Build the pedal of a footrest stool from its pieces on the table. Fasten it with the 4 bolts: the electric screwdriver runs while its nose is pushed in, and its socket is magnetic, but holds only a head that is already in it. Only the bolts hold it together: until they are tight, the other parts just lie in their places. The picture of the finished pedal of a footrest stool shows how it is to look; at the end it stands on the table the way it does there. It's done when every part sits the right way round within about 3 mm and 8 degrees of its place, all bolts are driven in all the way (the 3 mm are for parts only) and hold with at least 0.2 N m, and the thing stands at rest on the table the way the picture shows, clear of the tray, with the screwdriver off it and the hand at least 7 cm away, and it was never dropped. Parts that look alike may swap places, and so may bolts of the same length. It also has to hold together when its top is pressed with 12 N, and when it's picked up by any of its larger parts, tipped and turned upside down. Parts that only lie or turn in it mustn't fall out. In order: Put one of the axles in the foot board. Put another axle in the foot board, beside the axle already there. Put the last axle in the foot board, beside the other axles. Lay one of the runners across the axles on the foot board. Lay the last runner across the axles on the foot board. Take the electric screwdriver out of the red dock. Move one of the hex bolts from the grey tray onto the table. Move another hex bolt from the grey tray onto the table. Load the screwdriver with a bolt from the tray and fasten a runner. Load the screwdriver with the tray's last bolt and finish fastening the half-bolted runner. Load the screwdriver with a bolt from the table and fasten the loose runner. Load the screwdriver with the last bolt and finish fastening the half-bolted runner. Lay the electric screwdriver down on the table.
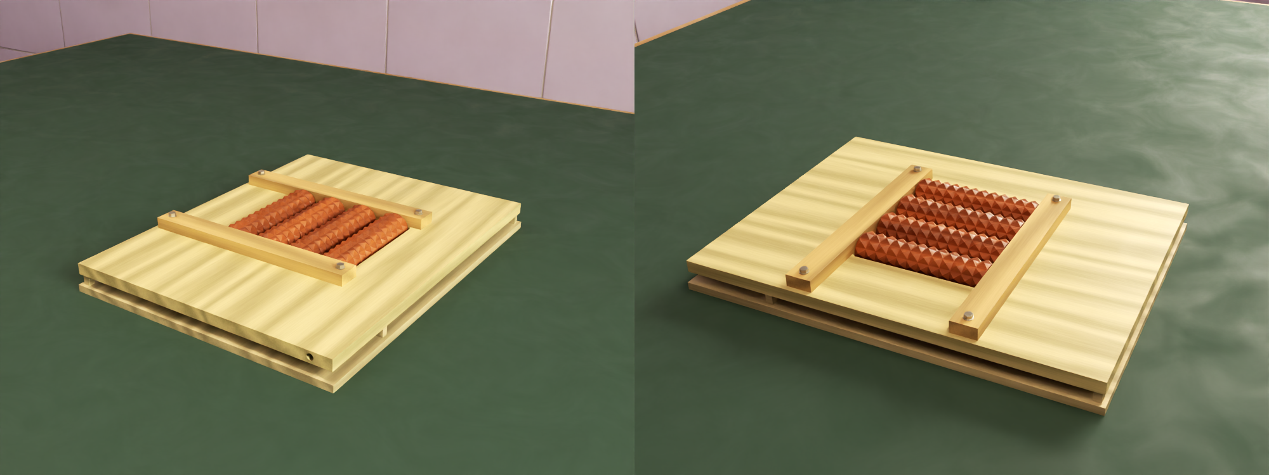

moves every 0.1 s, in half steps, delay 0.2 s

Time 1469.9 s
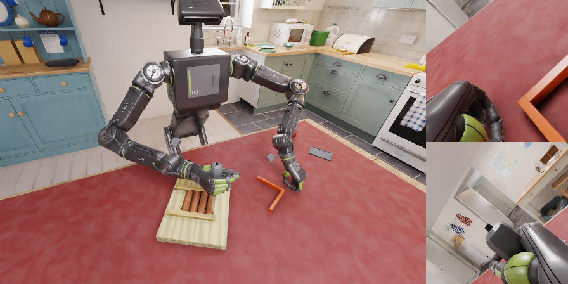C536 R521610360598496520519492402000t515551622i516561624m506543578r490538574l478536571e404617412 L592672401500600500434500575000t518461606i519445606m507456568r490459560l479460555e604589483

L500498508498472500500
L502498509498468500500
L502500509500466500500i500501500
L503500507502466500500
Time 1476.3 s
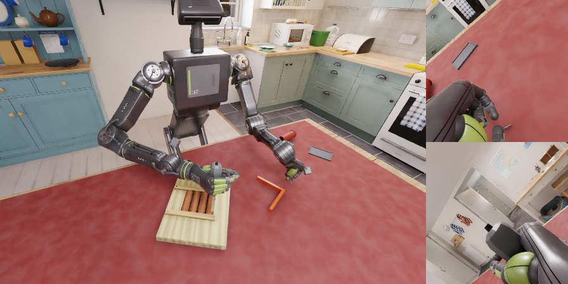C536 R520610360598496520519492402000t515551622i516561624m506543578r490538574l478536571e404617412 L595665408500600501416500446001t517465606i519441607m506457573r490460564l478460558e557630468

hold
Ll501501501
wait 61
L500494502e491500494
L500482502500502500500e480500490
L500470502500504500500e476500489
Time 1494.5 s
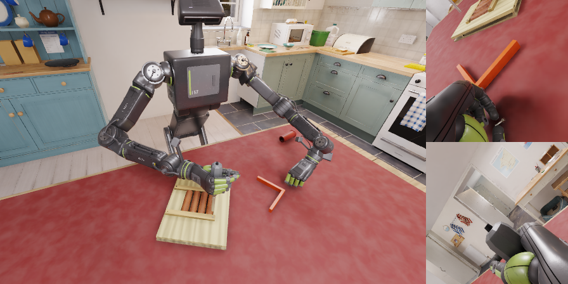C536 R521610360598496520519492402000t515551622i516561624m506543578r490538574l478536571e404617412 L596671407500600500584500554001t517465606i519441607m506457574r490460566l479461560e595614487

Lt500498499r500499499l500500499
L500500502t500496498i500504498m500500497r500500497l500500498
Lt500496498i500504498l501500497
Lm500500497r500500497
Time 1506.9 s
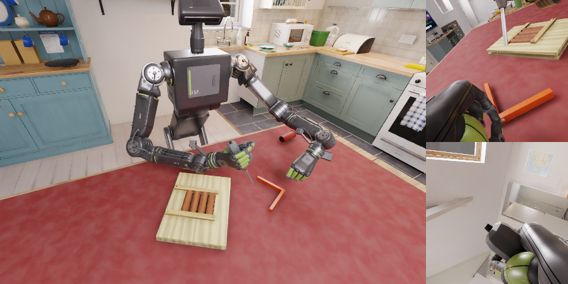C536 R537601390578447532525479405000t515551622i516561624m506543578r490538574l478536571e423635423 L586657402467594503561519577000t518458606i519447607m506455563r490457556l478459551e590618485

R502494511 L470496488507478526500
L470496488507476526500
R498496502500500500500 L471496490505476525500
L471496490505478525500
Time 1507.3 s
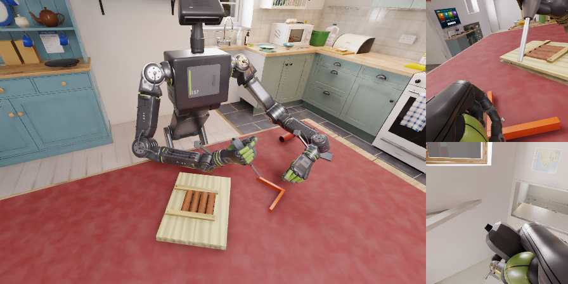C536 R539600394574442534526477406000t515551622i516561624m506543578r490538574l478536571e428637425 L579656399448586501543525587000t518458606i519447607m506455563r490457556l478459551e587622486

L469496490507478526500
L469498490507478526500
L469500490505478525500
L471500490505476525500
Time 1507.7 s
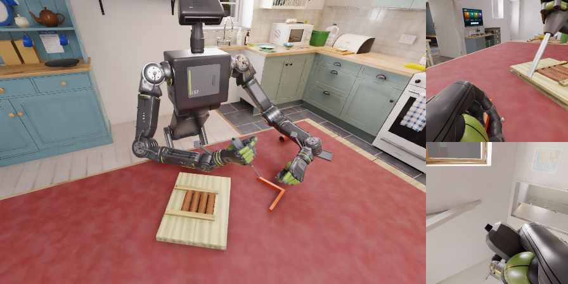C536 R539600394574442534526477406000t515551622i516561624m506543578r490538574l478536571e428637425 L572656396433574495522527594000t518458606i519447607m506455563r490457556l478459551e583628489

L471498490507476526500
L471498490507478526500
L471498490505478525500
L469496492506478524500
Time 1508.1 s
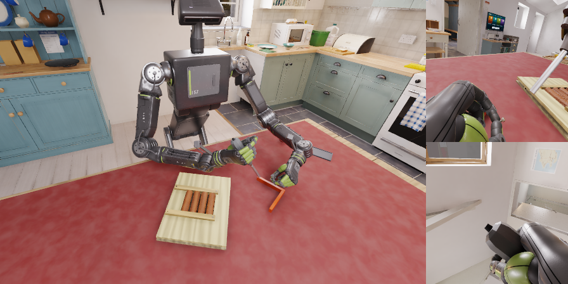C536 R539600394574442534526477406000t515551622i516561624m506543578r490538574l478536571e428637425 L565655393421560485500524597000t518458606i519447607m506455563r490457556l478459551e578633493

L469494494506480522500
L471490494504482519500t500494496
L473486495503486515500
L476482497502492509500
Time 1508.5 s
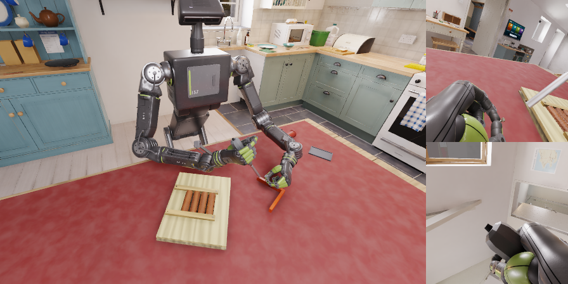C536 R539600394574442534526477406000t515551622i516561624m506543578r490538574l478536571e428637425 L559654391415546474481518596000t518458606i519447607m506455563r490457556l478459551e572638497

L484482499
L489486502500500502500
hold
hold
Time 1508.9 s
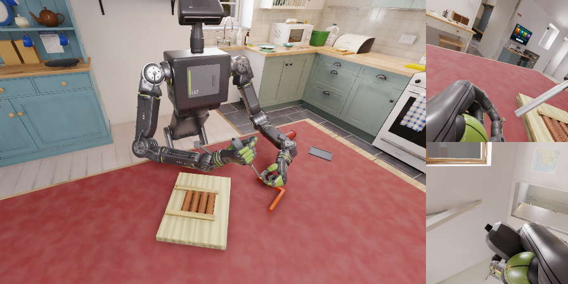C536 R539600394574442534526477406000t515551622i516561624m506543578r490538574l478536571e428637425 L555651390414542470475515596000t518458606i519447607m506455563r490457556l478459551e569640499

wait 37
Li501507495
L494496501502500502500t501489493i502511492m500500501
L487494502501498504500t502487492i503513491
L485490501t502486491i503514490
L489488502500500502500
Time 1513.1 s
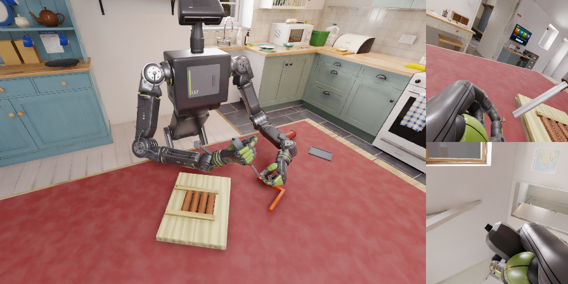C536 R539600394574442534526477406000t515551622i516561624m506543578r490538574l478536571e428637425 L554650390413540471474514596000t518458606i519447607m506455563r490457556l478459551e569641499

L494488501m500500499
L496490499
L496492501
L495494503
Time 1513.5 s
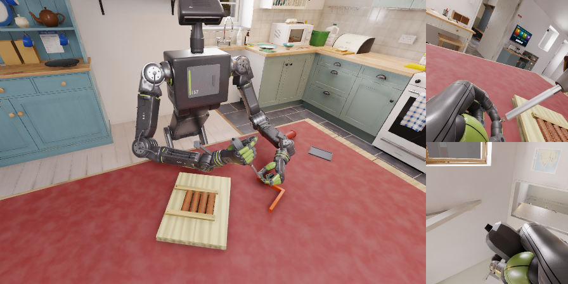C536 R539600394574442534526477406000t515551622i516561624m506543578r490538574l478536571e428637425 L552649390413539470474514595000t518458606i519447607m506455563r490457556l478459551e568641500

L493498503
hold
L494498501
L496496497
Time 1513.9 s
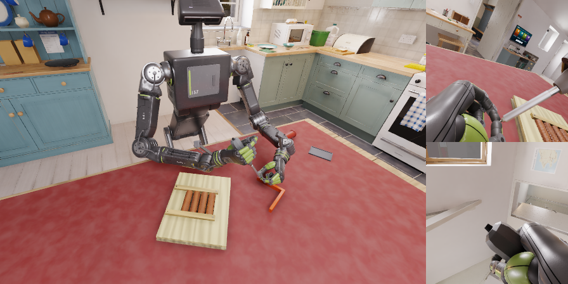C536 R539600394574442534526477406000t515551622i516561624m506543578r490538574l478536571e428637425 L551648390413539470474514595000t518458606i519447607m506455562r490457556l478459551e568641500

R500496502 L498496498
L502494500
hold
L503494505
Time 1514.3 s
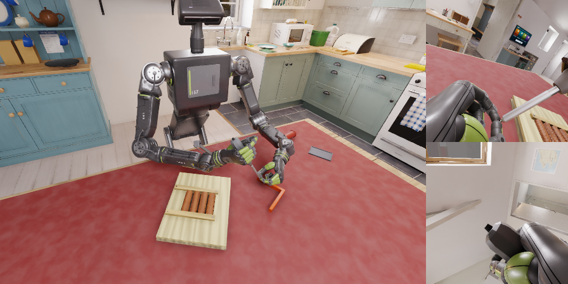C536 R539600394574442534526477406000t515551622i516561624m506543578r490538574l478536571e428637425 L551648389413539470474514595000t518458606i519448607m506455562r490457556l478459551e568641499

Le509496504
L499496504
L497498504
L495498503
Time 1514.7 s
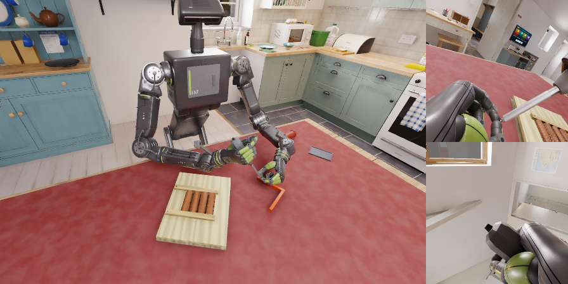C536 R539600394574441534526477406000t515551622i516561624m506543578r490538574l478536571e429637425 L551648390413539470474514595000t518458606i519448607m506455562r490457556l478459551e569641500

hold
L496498501
L496498499
hold
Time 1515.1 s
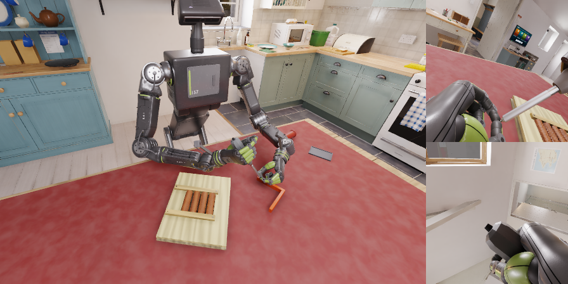C536 R539600394574442534526478406000t515551622i516561624m506543578r490538574l478536571e428637425 L551648390413539470474514595000t518458606i519447607m506455562r490457556l478459551e569641500

L498494500
hold
L498492500
L496490501
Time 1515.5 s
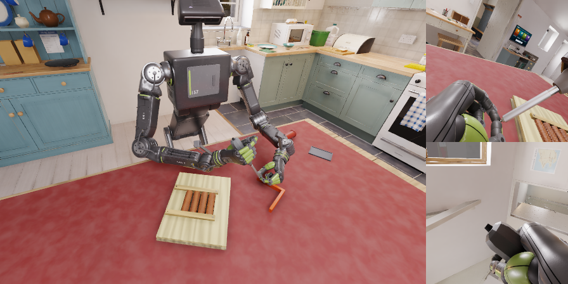C536 R539600394574442534526478406000t515551622i516561624m506543578r490538574l478536571e428637425 L551648390413539470474514595000t518458606i519447607m506455562r490457556l478459551e569641500

L491488502
L487488502
L486488499
R502500502 L484486499
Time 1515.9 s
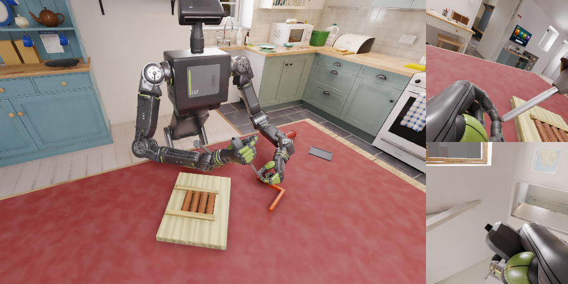C536 R539599394574442534526477406000t515551622i516561624m506543578r490538574l478536571e428637425 L550647389413539470474514595000t517458606i519447607m506455562r490457556l478459551e569641500

L485488501t504487492i503513491
Lt504490494i502510493m500500501
Rt502514494 L490494500t504493496i502508495m500500502r500501501l500500501
L492492498t503496498i501505497m500501503r500501502l501501502
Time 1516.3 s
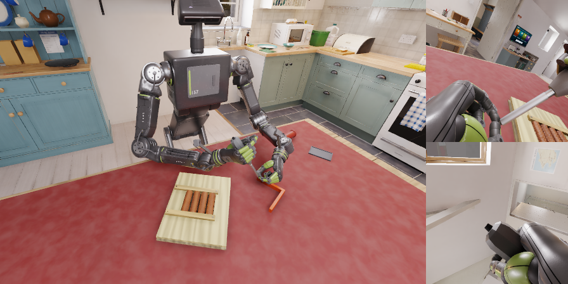C536 R539599394575443534526478406000t515551622i516561624m506543578r490538574l478536571e428637425 L549646389413539470473514595000t515458606i519448607m506455562r490457556l478459551e569641500

Lt504498499i501503498m500501504r500501503l501501503
L494492501m500501504r500501503l501501503
L497494504m500500504r500501503
L501498504l500501502
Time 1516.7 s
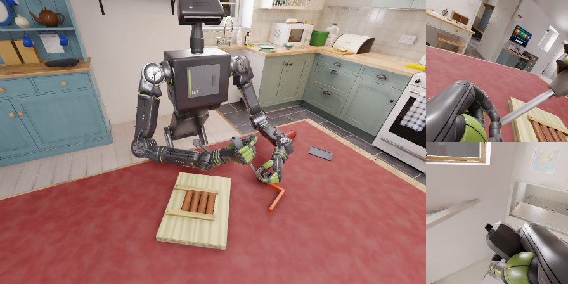C536 R539599394575443534526478406000t515551622i516561624m506543578r490538574l478536571e428637425 L549646389413539470473514595000t515458606i519447607m506456565r490458558l478459553e569641500

L502500502
L502500502m500500501r500500501
hold
hold
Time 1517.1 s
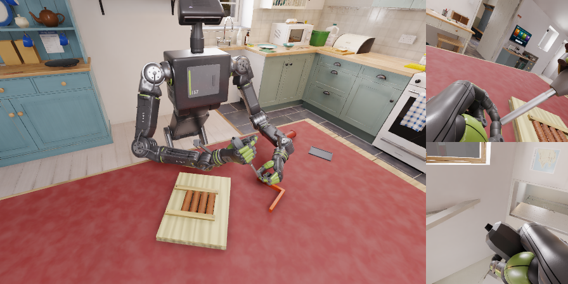C536 R539599394575443534526478406000t515551622i516561624m506543578r490538574l478536571e428637425 L549646389413539470474514595000t516458606i520447607m506456569r490459561l479461556e569641500

hold
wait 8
Li500504498
hold
hold
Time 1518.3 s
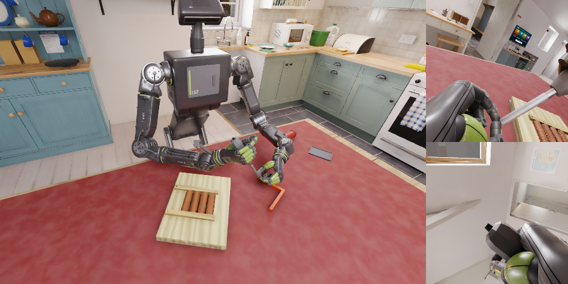C536 R539599394574442534526478406000t515551622i516561624m506543578r490538574l478536571e428637425 L550646389413539470474514595000t516458606i520447607m506456570r490459562l478461556e569641500

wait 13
Lt504497498
hold
hold
hold
hold
hold
hold
hold
hold
hold
hold
Li500503499
hold
hold
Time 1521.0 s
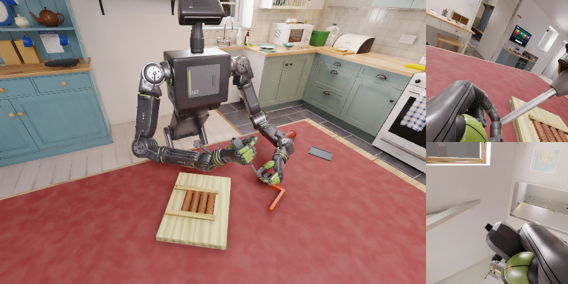C536 R539599394574442534526478406000t515551622i516561624m506543578r490538574l478536571e428637425 L550646389413539470474514595000t516458606i519447607m506456570r490459562l478461556e569641500

hold
hold
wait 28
L500500502
L504504503
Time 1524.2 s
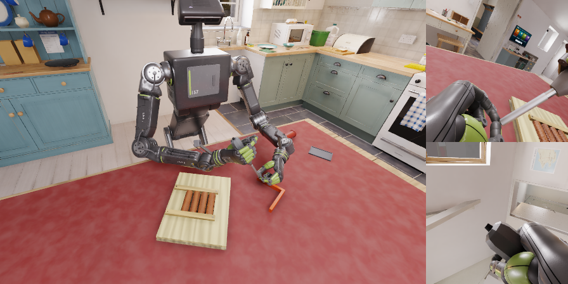C536 R539599394574442534526478406000t515551622i516561624m506543578r490538574l478536571e428637425 L550646389413539470474514595000t516458606i519447607m506456570r490459562l478461556e569641500

L505508503t503496498
L507510504
L505510503i501503498
L504506503t501495497i501504498
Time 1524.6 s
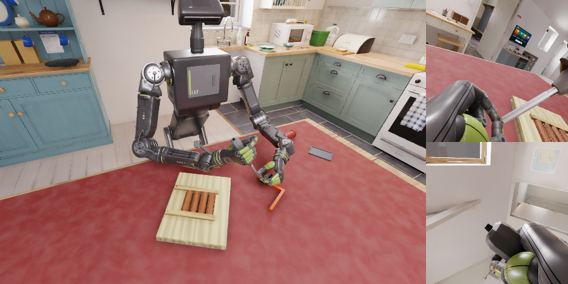C536 R539600394574442534526478406000t515551622i516561624m506543578r490538574l478536571e428637425 L551648389413539470474514595000t519459606i519447608m506456570r490459562l478461556e569641500

L501504504m500500499
Lt501494496i501505497r500500499l500499499
L500498502t501493496i501506497
Li501506496m500500499
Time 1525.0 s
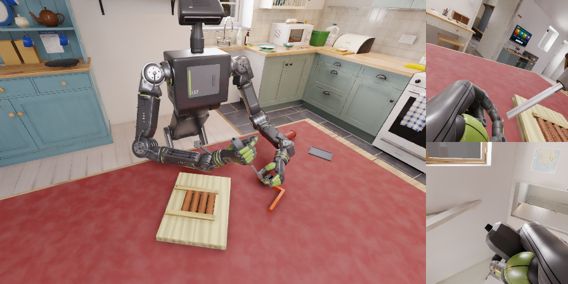C536 R539600394574442534526477406000t515551622i516561624m506543578r490538574l478536571e429637425 L552649390413539470474514595000t519459606i519447608m506456570r490459562l478461556e569641500

Lt501492495i501507496r500500499l501500499
Lt500491495m500500498
Lt500491494i501508495r500499498
Lt500490494i501509495l500500499
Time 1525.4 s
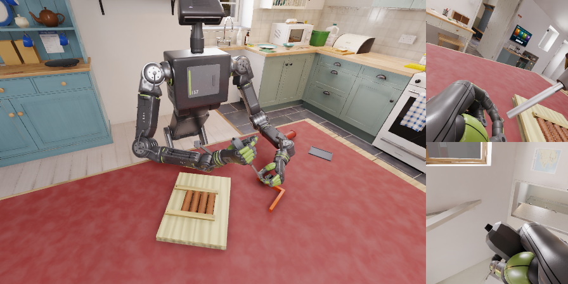C536 R539600394574442534526477406000t515551622i516561624m506543578r490538574l478536571e429637425 L552650390413539470474514595000t519458606i520447607m506456568r490459561l479460555e569641500

Lt501490493
Lt501489493i502510494m500499499r500500499l500499499
Lt501488492i501510493r500500499
Li501511493m500499498l500499499
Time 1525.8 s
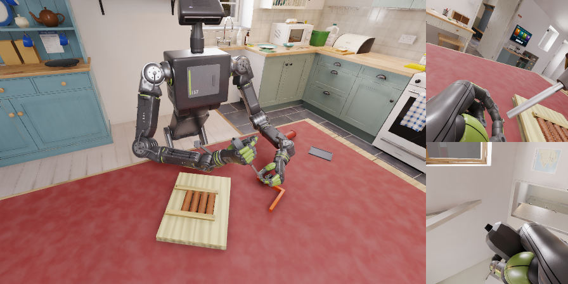C536 R539600394574442534526477406000t515551622i516561624m506543578r490538574l478536571e429637425 L552650390413539470474514595000t519458606i521448608m506456567r490458559l479460554e569641500

Lt502487491r500499499
Li502512492r500499499l500500499
Lt502486490m500500499r500499499
Li502513491r500500499
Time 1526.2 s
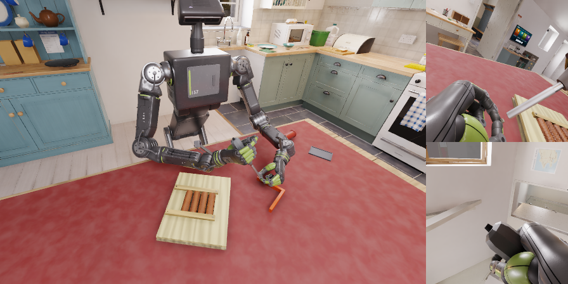C536 R539600394574442534526477406000t515551622i516561624m506543578r490538574l478536571e429637425 L552650390413539470474514595000t519458606i520447608m506455565r490458558l478459553e569641500

Lt502485489m500500499r500500499l500500499
Lm500500499r500500499
Ll500499499
Lm500500499r500499499
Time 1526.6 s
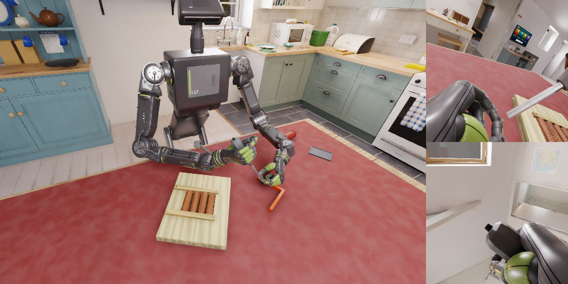C536 R539600394574442534526477406000t515551622i516561624m506543578r490538574l478536571e429637425 L552650390413539470474514595000t518458606i519448608m506455564r490457557l478459552e569641500

hold
hold
hold
hold
hold
hold
hold
hold
hold
hold
hold
hold
hold
hold
hold
hold
hold
hold
hold
hold
hold
hold
hold
hold
hold
hold
hold
hold
hold
hold
hold
Lt502485489
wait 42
L498494502
L498490502
L498488500
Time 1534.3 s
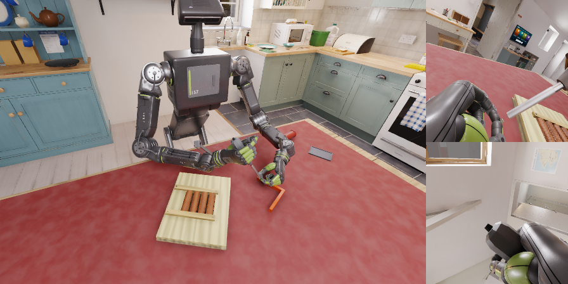C536 R539600394574442534526477406000t515551622i516561624m506543578r490538574l478536571e429637425 L552650390413539470474514595000t518458606i519447608m506455563r490457556l478458551e569641500

L496490499
L496492501
L495492503
hold
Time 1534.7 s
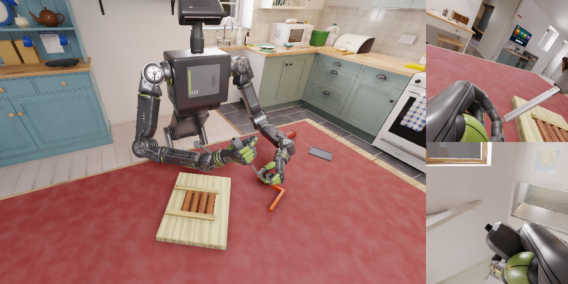C536 R539600394574442534526477406000t515551622i516561624m506543578r490538574l478536571e429637425 L551648389413539470474514595000t518458606i519447608m506455563r490457556l478458551e569641500

L495496503
L496498501
L496498499
hold
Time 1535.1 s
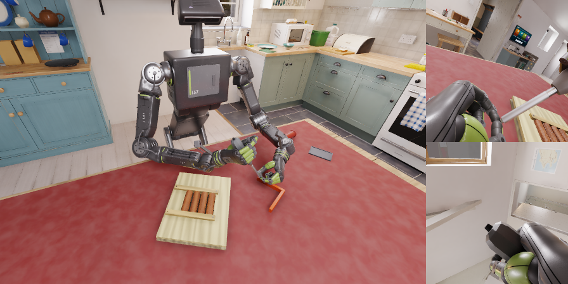C536 R539600394574442534526477406000t515551622i516561624m506543578r490538574l478536571e429637425 L551647390413539470474514595000t518458606i519447608m506455563r490457556l478458551e569641500

L498496498
hold
Rt502515494 L500494500
L502494502
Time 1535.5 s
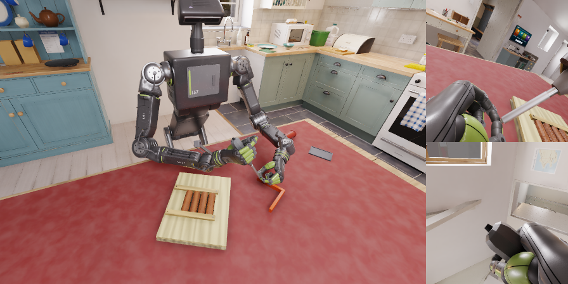C536 R539600394574442534525477406000t515551622i516561624m506543578r490538574l478536571e428637425 L551647389413539470474514595000t518458606i519448607m506455563r490457556l478458551e569641500

L501496504
hold
L499496506
L497498505
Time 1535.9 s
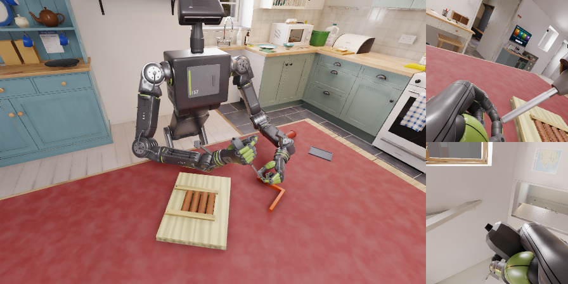C536 R539599394574442534525477406000t515550623i516560624m506543578r490538574l478536571e429637425 L551647389413539470474514595000t518458606i519448608m506455563r490457556l478458551e569640500

R498498502500500502500 L495498503
L496498501
L496498499
L496496497
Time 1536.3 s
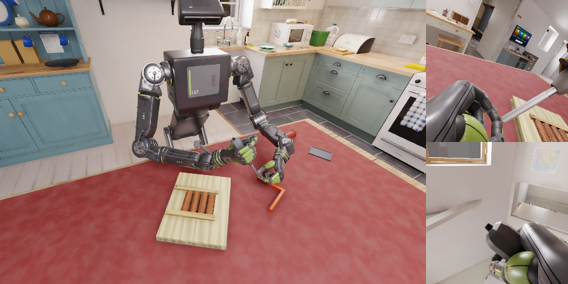C536 R539600394574442534526477406000t515550623i516560624m506543578r490538574l478536571e428637425 L551647390413539470474514595000t518458606i519447608m506455563r490457556l478458551e569641500

R500496502 L498496498
hold
L500494500
L496492501
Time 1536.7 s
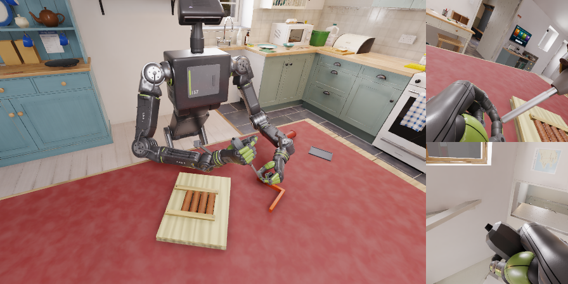C536 R539600394574442534526477406000t515550623i516560624m506543578r490538574l478536571e428637425 L551647389413539470474514595000t518458606i519448607m506455563r490457556l478458551e569641500

L492490500
L490490500
L488488500i503513492
L486488499
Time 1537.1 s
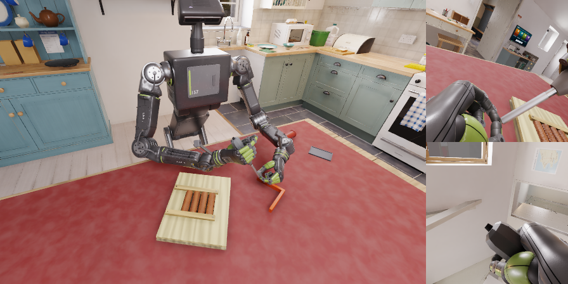C536 R539599394574443534525477406000t515550623i516560624m506543578r490538574l478536571e428637425 L550646389413539470474514595000t517458606i519448607m506455563r490457556l478458551e569641500

L488488500
L490492500
L490494500t503485488
Lt503485490i503513491
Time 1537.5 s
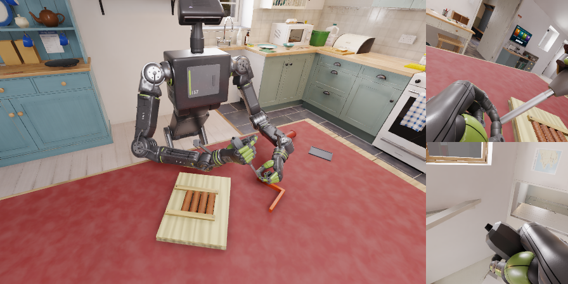C536 R538599394575443534525477406000t515550623i516560624m506543578r490538574l478536571e428637425 L549645389413539470473514595000t517458606i519448607m506455563r490457556l478458551e569641500

Lt502487492i502511493
L492492498
Lt502490494i502509495m500500501r500501501l501501501
L494494501t502489493i502510494
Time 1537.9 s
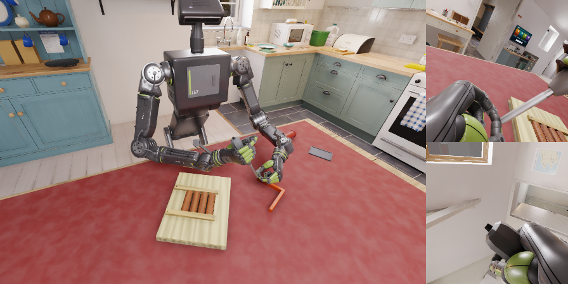C536 R538599393575444535525476406000t515550623i516560624m506543578r490538574l478536571e427637424 L549646389413539470473514595000t517457606i520449607m506455563r490457556l478458551e569641500

L495496503m500500502
L499498504t502488492i502511493m500500501
L500500502t503487492i503512493
L498498502t503487491i503512492
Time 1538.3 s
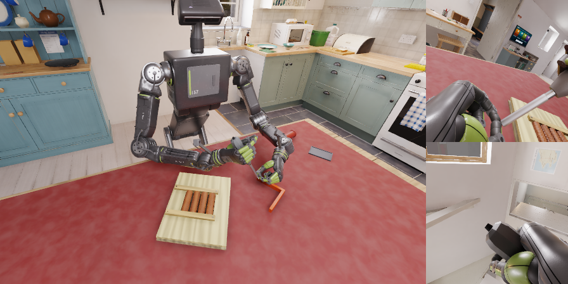C536 R539599394575444534526477406000t515550623i516560624m506543578r490538574l478536571e427637425 L549646389413539470473514595000t517457606i519449607m506455564r490458557l479459552e569641500

hold
Lt502487492
Lt503487491
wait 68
Lt502488492i502511493
L495496503t501495495i501505496m500500502r500502502l501501503
Lt501503499i500498499m500501507r500501504l500501503
Lt500506500i499494500m500501509r500502507l500502506
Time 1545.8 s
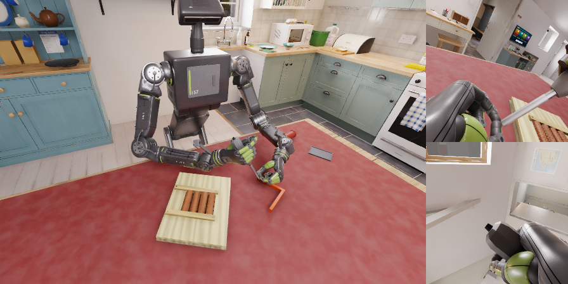C536 R539599394575443534526477406000t515550623i516560624m506543578r490538574l478536571e428637425 L550646389413539470473514595000t517457606i519449608m506455564r490458557l479459552e569641500

Lr500501506
Lm500501503r500501505l500501504
L498498500t500506501i499496501m500500502r500500502
Lt501505501
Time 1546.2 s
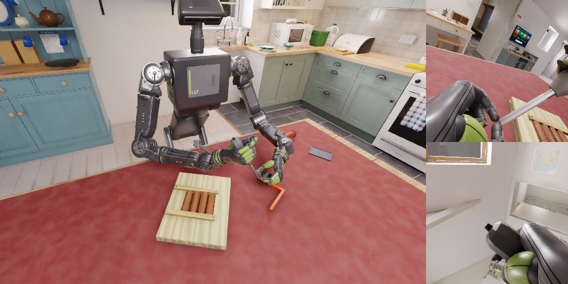C536 R539600394575443534526477406000t515550623i516560624m506543578r490538574l478536571e428637425 L550646389413539470474514595000t517462606i519443607m507456573r490460565l479461558e569641500

L500502502t502505500i500498500
L504506503t501501500
L505510503t500499500
L507514504
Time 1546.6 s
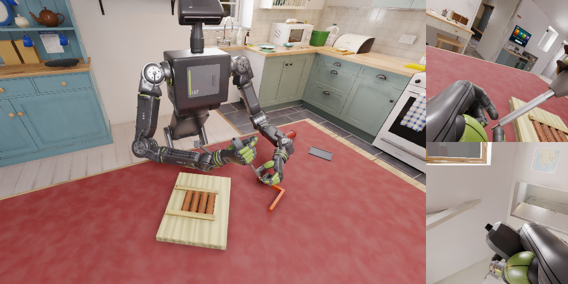C536 R539600394574442534526477406000t515550623i516560624m506543578r490538574l478536571e428637425 L550647389413539470474514595004t518468606i518440608m507457575r490460566l479461559e569641500

L509514504
L512514502
L510512502
L505508503
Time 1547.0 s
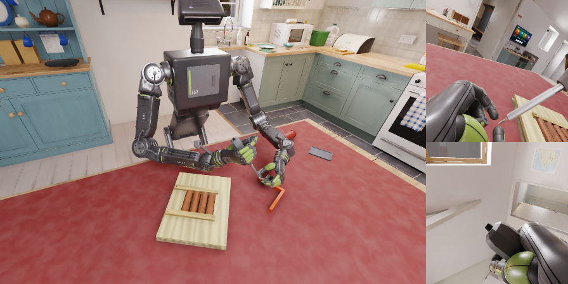C536 R539600394574442534526477406000t515550623i516560624m506543578r490538574l478536571e428637425 L552650389413539470474514595003t517466607i518440608m507457575r490460566l479461559e569641500

hold
L500500502
hold
hold
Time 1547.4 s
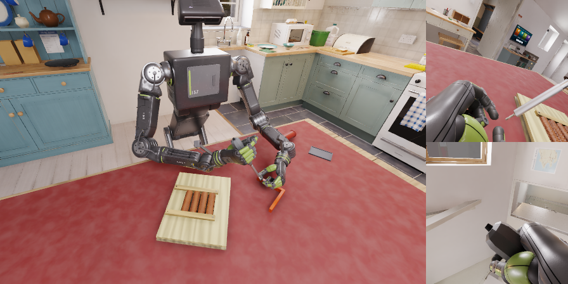C536 R539600394574442534526477406000t515550623i516560624m506543578r490538574l478536571e428637425 L553652390413539470474514595003t517466607i518440608m507457575r490460566l479461559e569641499

hold
hold
hold
hold
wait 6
